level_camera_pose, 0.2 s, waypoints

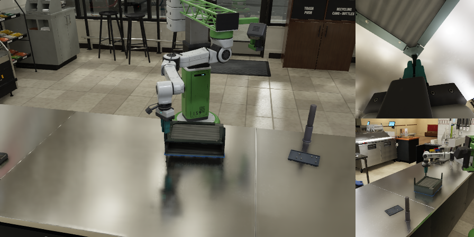R -66 819 1486, 2 100 0, 64 -1 -77, 9. Base. Camera 965, 0 45 89, 100 1 0
R483705621502600500564499423009 B500500500

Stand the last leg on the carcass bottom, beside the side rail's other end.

R484705622502600500564499423000 B501500499
